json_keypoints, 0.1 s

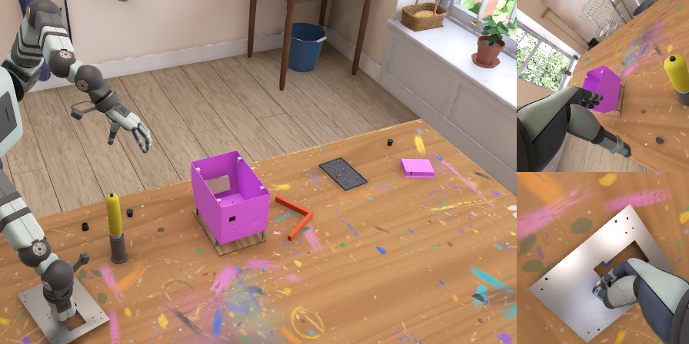R 477 -378 16, -65 46 -61, 49 -36 -80, 0, tips 14 37 101, 14 47 103, 5 38 53, -9 36 47. L 538 -34 279, 0 0 -100, -100 0 0, 81, tips 13 10 103, 18 -89 104, 3 -89 105, -11 -90 102. Base. Camera 1102 -1177 1218, -14 76 -63, 97 23 7
{"right": {"points": [555.1, -433.5, 88.7, 472.4, -374.5, 24.0, 482.2, -381.7, 8.1], "thumb": [14.1, 37.0, 101.1], "index": [14.1, 46.6, 103.4], "middle": [5.4, 37.8, 52.7], "ring": [-8.7, 36.0, 46.5]}, "left": {"points": [538.0, -34.6, 399.3, 487.5, -34.2, 279.3, 588.1, -34.5, 279.2], "thumb": [12.6, 10.3, 103.3], "index": [17.8, -89.0, 104.3], "middle": [3.4, -89.5, 105.3], "ring": [-10.6, -90.1, 102.1]}, "base": [0.0, 0.0, 0.000]}

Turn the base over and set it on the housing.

{"right": {"points": [555.2, -432.9, 97.3, 472.5, -373.8, 32.7, 482.3, -380.9, 16.8], "thumb": [16.7, 61.5, 87.2], "index": [20.7, 17.4, 84.7], "middle": [5.4, 37.8, 52.6], "ring": [-8.6, 35.4, 47.0]}, "left": {"points": [537.9, -34.6, 399.4, 487.5, -34.2, 279.5, 588.1, -34.5, 279.4]}, "base": [0.0, -0.1, 0.000]}
